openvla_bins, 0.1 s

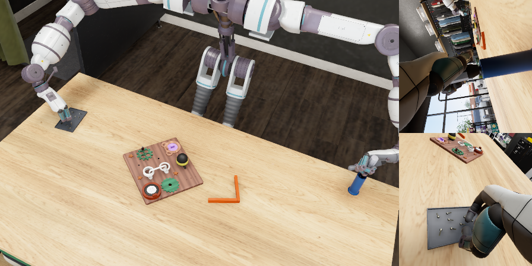R -647 -77 1911, 5 60 80, 64 60 -49, 3, tips 24 41 133, 27 75 135, 9 54 93. L 668 189 1573, -44 82 -37, 89 44 -8, 0, tips 83 -119 97, 32 -61 102, 7 -58 90. Base. Camera 2149, 5 -69 -72

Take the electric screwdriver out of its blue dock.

128 128 128 128 128 128 6 128 128 128 128 128 128 128 128 128 129 119 119 128 128 128 0 128 128 128 128 128 128 128 128 128 128 128 128
